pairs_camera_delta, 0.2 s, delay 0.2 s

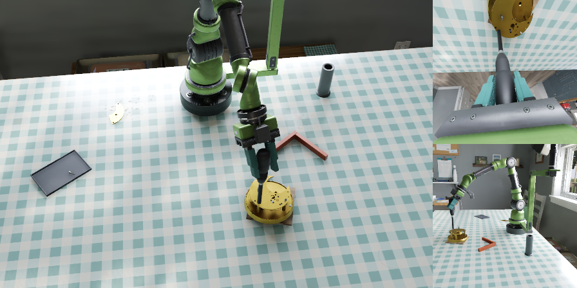R 115 59 1249, 23 93 28, 92 -30 24, 39. Camera 1974, 0 -65 -76

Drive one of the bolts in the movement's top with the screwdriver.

position x=+0 y=+0 z=+0 rotation rx=+0.0 ry=-0.2 rz=+0.1 grip=-10
